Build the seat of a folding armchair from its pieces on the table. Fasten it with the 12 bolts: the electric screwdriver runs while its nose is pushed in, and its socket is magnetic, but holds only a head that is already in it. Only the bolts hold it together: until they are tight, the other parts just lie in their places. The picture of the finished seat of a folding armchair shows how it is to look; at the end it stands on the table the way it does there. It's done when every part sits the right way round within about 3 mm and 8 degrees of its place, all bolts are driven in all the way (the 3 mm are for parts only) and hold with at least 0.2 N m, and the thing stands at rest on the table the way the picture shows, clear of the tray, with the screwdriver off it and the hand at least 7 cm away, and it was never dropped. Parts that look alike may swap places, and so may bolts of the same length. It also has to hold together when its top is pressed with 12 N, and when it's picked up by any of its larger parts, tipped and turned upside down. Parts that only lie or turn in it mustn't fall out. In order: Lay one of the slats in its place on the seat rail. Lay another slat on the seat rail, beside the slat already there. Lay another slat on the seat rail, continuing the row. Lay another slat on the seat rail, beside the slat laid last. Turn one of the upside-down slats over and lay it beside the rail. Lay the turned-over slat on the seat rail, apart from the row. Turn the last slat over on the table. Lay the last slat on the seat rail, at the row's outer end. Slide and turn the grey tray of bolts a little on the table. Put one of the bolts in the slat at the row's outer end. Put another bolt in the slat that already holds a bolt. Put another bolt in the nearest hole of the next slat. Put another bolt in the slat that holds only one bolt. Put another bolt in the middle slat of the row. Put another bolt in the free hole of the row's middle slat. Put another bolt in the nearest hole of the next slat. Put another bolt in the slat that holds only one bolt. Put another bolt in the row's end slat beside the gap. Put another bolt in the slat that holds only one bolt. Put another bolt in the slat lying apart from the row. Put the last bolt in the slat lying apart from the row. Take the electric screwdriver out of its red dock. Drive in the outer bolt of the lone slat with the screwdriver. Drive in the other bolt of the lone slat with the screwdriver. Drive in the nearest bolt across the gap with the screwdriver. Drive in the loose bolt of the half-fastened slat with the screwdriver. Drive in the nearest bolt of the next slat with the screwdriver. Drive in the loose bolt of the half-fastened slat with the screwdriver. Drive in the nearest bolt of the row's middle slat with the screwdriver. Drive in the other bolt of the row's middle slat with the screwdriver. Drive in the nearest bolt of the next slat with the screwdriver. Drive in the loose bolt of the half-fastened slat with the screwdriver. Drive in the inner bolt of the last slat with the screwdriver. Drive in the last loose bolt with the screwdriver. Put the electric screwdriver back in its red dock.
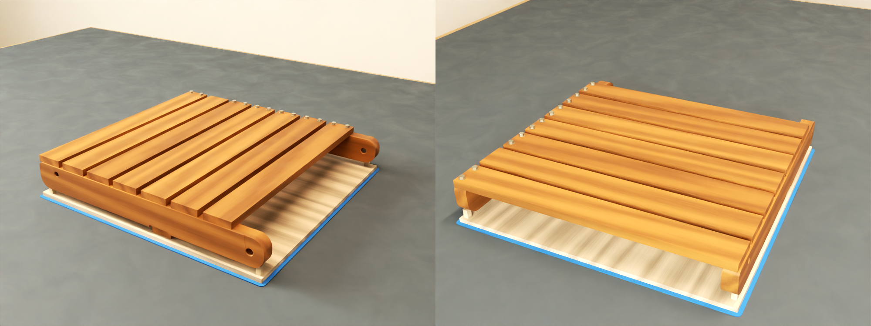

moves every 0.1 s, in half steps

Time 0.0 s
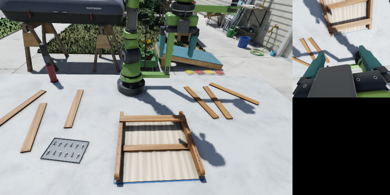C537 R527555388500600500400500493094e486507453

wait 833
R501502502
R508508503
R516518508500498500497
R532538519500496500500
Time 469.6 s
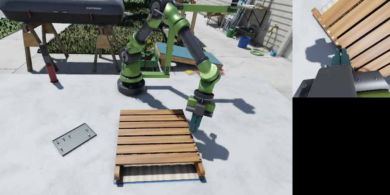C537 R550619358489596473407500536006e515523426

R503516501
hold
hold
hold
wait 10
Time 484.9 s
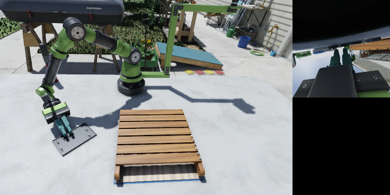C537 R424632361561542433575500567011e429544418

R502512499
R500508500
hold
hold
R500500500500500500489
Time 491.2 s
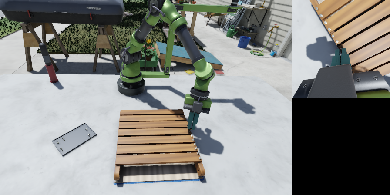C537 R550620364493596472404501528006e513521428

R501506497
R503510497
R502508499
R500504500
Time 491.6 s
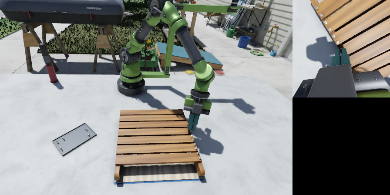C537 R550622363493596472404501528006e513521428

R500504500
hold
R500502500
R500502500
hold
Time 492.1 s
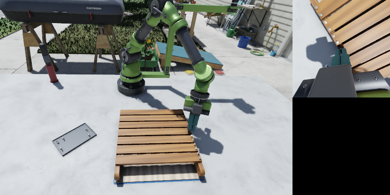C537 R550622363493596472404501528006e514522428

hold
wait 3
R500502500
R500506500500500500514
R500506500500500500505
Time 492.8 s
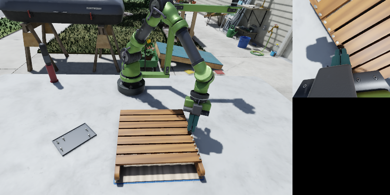C537 R550623363493596472404501528006e514522427

hold
hold
hold
hold
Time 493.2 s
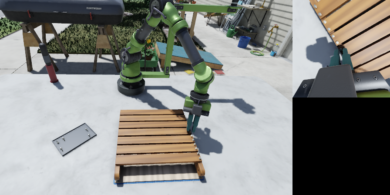C537 R550623363493596472404501528011e514522427

hold
hold
hold
hold
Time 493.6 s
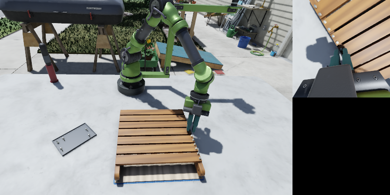C537 R550623363493596472404501528011e514522427

hold
hold
hold
hold
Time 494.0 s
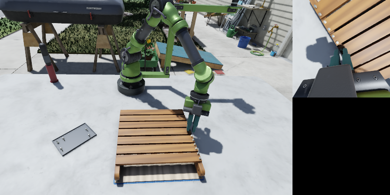C537 R550623363493596472404501528011e514522427

hold
hold
hold
hold
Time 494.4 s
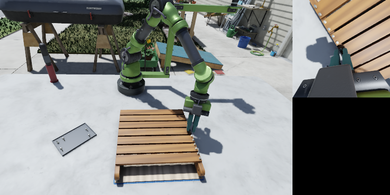C537 R550623363493596472404501528011e514522427

hold
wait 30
R500494500
R500484500
R488474498504506498500
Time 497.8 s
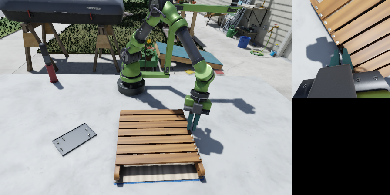C537 R550621363493596472404501528011e514521428

R469470493509514496500
R450474490515526494500
R436484492522538491500
R430490493525544487500
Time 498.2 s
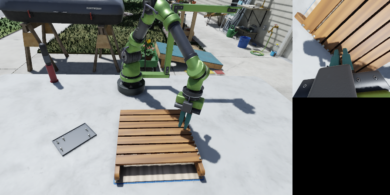C537 R538616362494599486413501549011e507519426

R430496493526546485500
R432498494525546483500
R433500496524548479500
R435500495521548478500
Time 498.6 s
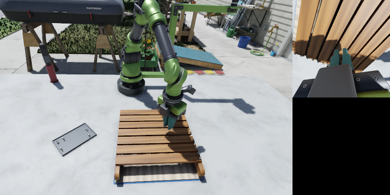C537 R524616360507600505435501576011e499519422

R435500495519546477500
R436500497515546474500
R438502498514548472500
R440504497513548473500
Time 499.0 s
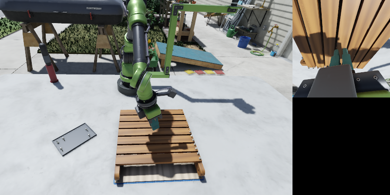C537 R510616360529595510466501594011e490519419

R440504497510546472500
R438504498505546472500
R436504497503546471500
R434504497500546470500
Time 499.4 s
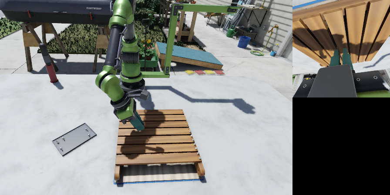C537 R497617359550586500500501600011e480518419

R431506496498548470500
R429506497497548471500
R428508498494546470500
R428508500490546472500
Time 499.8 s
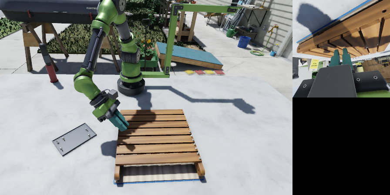C537 R482618358564573476534500594011e469519419

R426508500488546472500
R423510502487546473500
R419514504483546475500
R415518505482546477500
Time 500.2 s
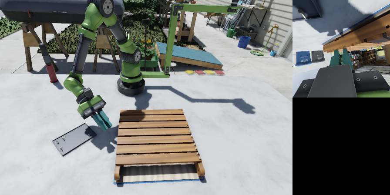C537 R465621359564556446564500576011e458522420

R409522506481546480500
R412530509482538484500
R423540513489524489500
R443542513494512496500
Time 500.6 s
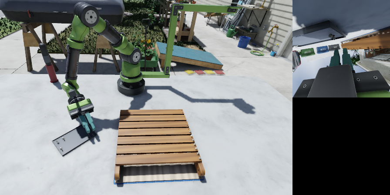C537 R447628361554543427581500559011e443530419

R468534507497504499500
R490522502
R498510501
hold
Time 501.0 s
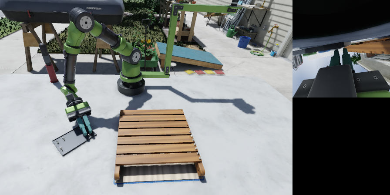C537 R444632362553542426581500558011e438535418

hold
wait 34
R500504500
R503508501
R503510501
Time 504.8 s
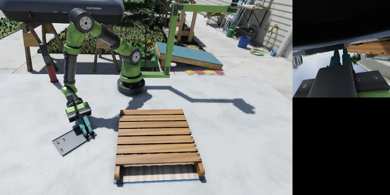C537 R445633362553542427581500559011e438536417

R500510500
R497508499
hold
R500502500
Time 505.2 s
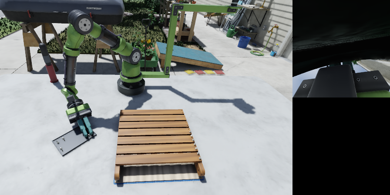C537 R445634362553542426581500559011e437537417

R500500500500500500489
hold
hold
hold
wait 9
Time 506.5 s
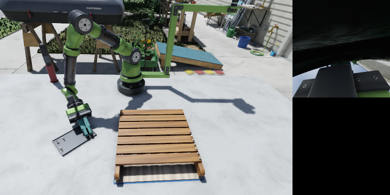C537 R444634362553542427581500559006e437537417

R504490500
R509478501
R531462496501496502500
R553452491504490505500
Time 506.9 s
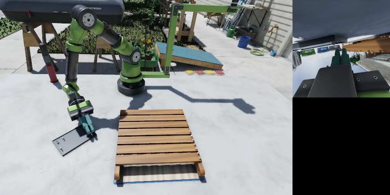C537 R449628361554543428580501560006e441533418

R574452491511476511500
R586460492518462516500
R585470497521454519500
R579476497520452522500
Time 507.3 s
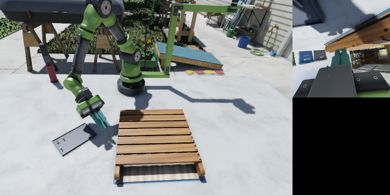C537 R467621360565559451560500580006e456522420

R575482499517452525500
R574486501513452527500
R571488505512452528500
R568486506510454528500
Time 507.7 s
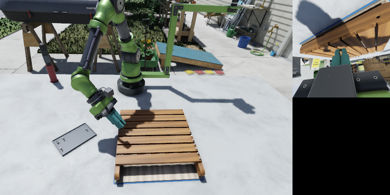C537 R482617361563575481528500596006e468519420

R565488505506454530500
R562490504503452529500
R562492504502452530500
R563492506500452530500
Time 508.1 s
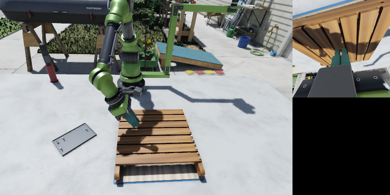C537 R496615362547588503493500600006e478517421

R562492504495452530500
R562492504493452529500
R561494505490452528500
R559494506488452529500
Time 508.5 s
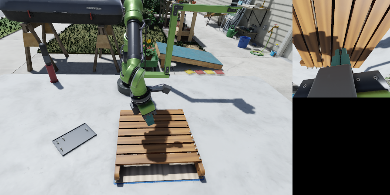C537 R509614363524597510458501591006e487517422

R559494506486454528500
R559494506483454527500
R561496507481452523500
R564496508479452522500
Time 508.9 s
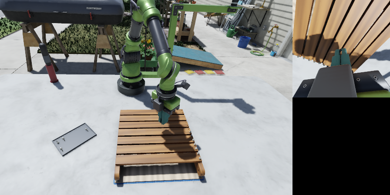C537 R522613364503600502429500571006e495516425

R564498508476452521500
R567500509475454517500
R574502510474454515500
R581506512475454513500
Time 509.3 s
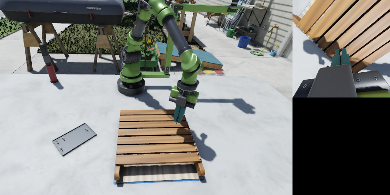C537 R537613366492598482409500542006e502516430

R577520513480464509500
R566534513486478504500
R541536511494488500500
R517528504498496501500
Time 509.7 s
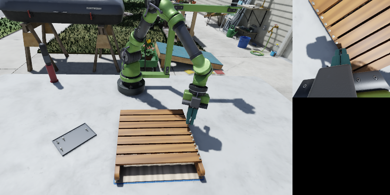C537 R549619368492596472404500528006e510518430

R503516501
R499506498
hold
R500500500
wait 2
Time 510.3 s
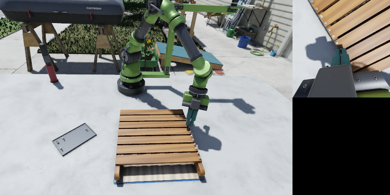C537 R549621368492596473404500528006e511519430

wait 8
R502504499
R504508498
R503508497
R501504497
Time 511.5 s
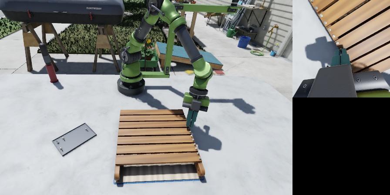C537 R549622368492596473404500528006e512520429

R500502500
hold
R500504500
R500504500
hold
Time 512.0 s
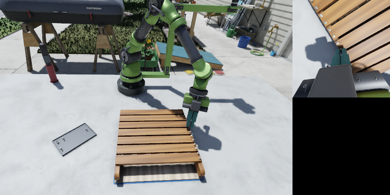C537 R550622368492596473404500528006e512520429

hold
hold
hold
hold
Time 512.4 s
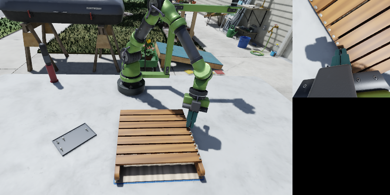C537 R549623368492596473404500528006e512520429

R500502500
R500506500500500500514
R500506500500500500505
hold
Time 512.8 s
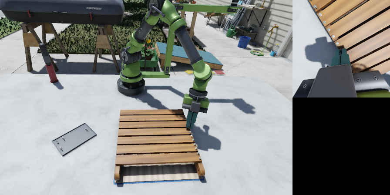C537 R549623368492596473404500528006e512520428

hold
hold
hold
hold
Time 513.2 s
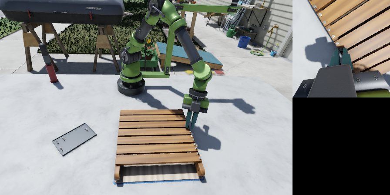C537 R549624368492596473404500528011e512520428

hold
hold
hold
hold
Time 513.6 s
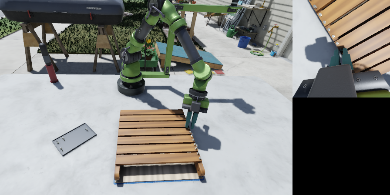C537 R549623368492596473404500528011e512520428

hold
hold
hold
hold
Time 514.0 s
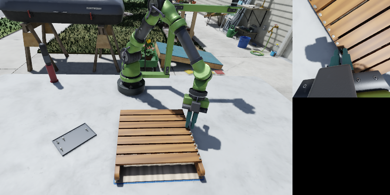C537 R549623368492596473404500528011e512520428

hold
hold
hold
hold
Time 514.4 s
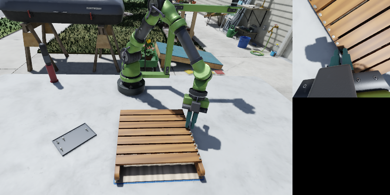C537 R549623368492596473404500528011e512520428

hold
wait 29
R500494500
R500484500
R488474496502504499500
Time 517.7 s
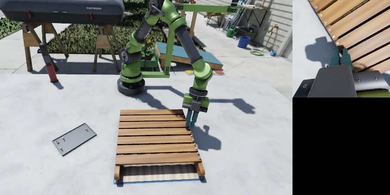C537 R549622368492596473404500528011e512520429

R468470492507512497500
R446474484515522494500
R429484480522536491500
R417492478527544487500
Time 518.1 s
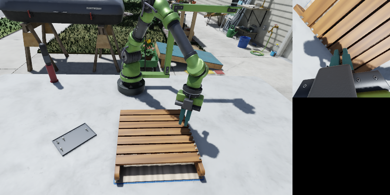C537 R539617365493598484410501543011e505518427

R415496479528546484500
R416498481525546483500
R420498484525546481500
R420498486521546478500
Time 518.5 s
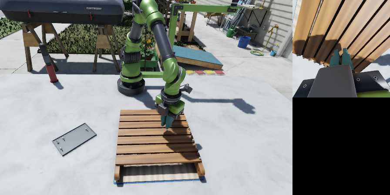C537 R521616361504600504430500571011e496518421

R422498485520546474500
R422500485517546473500
R420500486515548474500
R417502487514548472500
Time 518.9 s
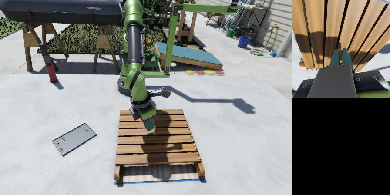C537 R504616358526596511459500591011e486519417

R415504488511546469500
R415504488507546469500
R416504490505546470500
R414504491502546469500
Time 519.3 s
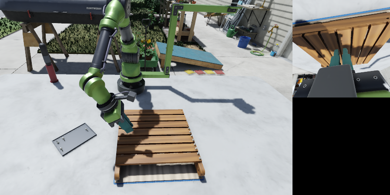C537 R486616355550586504492500600011e473522415

R412506491500546470500
R409508490496546469500
R409510490494546470500
R406512492492546471500
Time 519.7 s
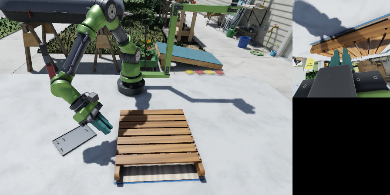C537 R467618353566572482526500596011e459525414

R403512495488546470500
R400512499487546473500
R397512502485544476500
R396514505484540478500
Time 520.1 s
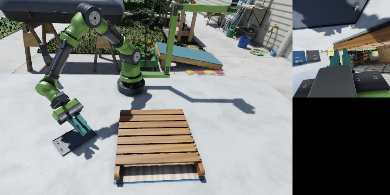C537 R445620353568555453557500582011e445532416

R395518509483536481500
R403528512488528486500
R415538514492518492500e449552502
R438538513497508497500e468548490
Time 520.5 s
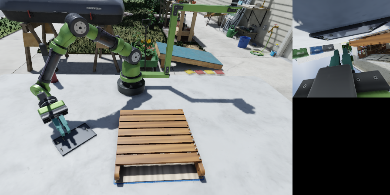C537 R424626355562543434573500569011e431542418

R465534510499504498500
R486522504
hold
R502502499
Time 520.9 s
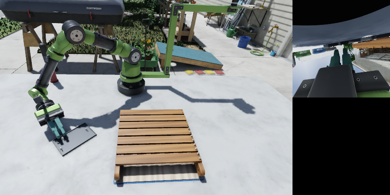C537 R419631357561542433574500567011e428547417

hold
hold
hold
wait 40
R500506500
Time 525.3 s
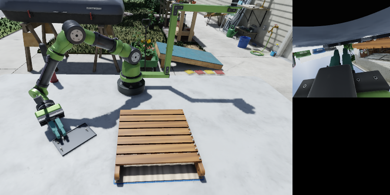C537 R420631357561542433574500567011e428547417

R500514500
R501516502
R501514502
R500508500
